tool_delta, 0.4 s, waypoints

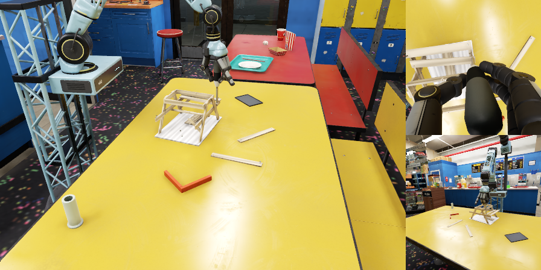R 53 491 1412, 5 100 -2, 83 -5 -56, 24, tips 0 -21 175, 30 19 177, 0 27 178, -30 107 171. Base. Camera 729, 0 49 87, 100 1 0

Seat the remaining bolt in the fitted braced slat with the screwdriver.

R500501491500500500485t500524489i500480491m500479493r500500500
